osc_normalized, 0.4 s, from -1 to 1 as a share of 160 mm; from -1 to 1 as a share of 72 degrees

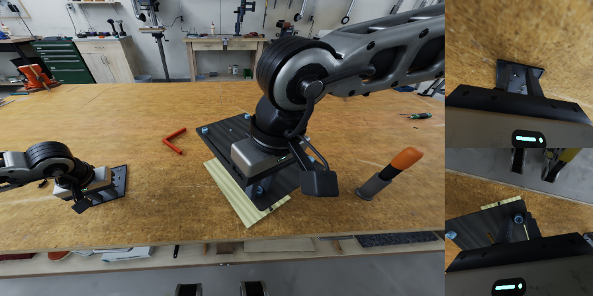R 285 -80 190, 0 0 -100, -45 90 0, 28. L 383 354 17, 18 7 -98, -35 93 0, 30. Base. Head -2 42. Camera 124 -3 444, 74 -3 -67, -3 -100 0

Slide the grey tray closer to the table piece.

[-0.002, 0.001, 0.088, 0.000, 0.000, 0.000, 0.48, 0.011, 0.022, 0.084, 0.000, 0.000, 0.000, 0.45, 0.000, 0.000, 0.000, 0.000, 0.000]
